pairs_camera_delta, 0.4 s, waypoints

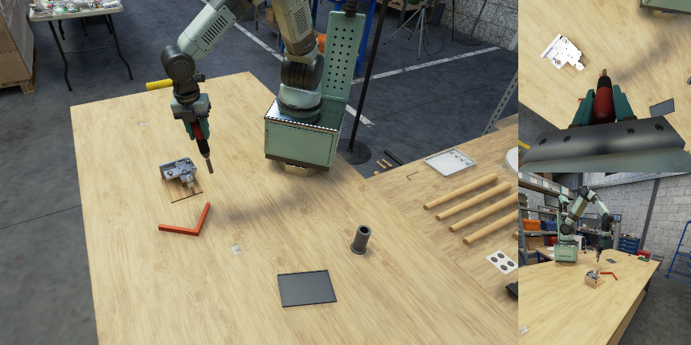R -173 -113 959, 11 69 72, 99 -3 -12, 32. Camera 841, 1 -75 -66

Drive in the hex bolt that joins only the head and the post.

position x=-70 y=-32 z=+65 rotation rx=-4.4 ry=-2.7 rz=+3.6 grip=-32
